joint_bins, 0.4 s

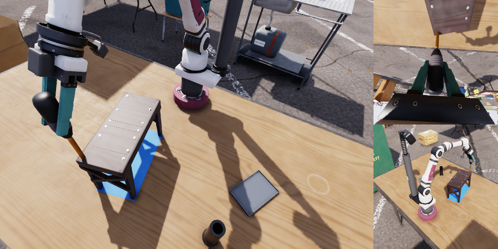R joints 3 24 75 -16 58 -16, 554 -28 329, 52 -3 -86, 4 100 0, 34. Camera 645 293 619, -59 -28 -76, -49 87 7

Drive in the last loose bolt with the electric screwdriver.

128 128 128 128 128 128 1
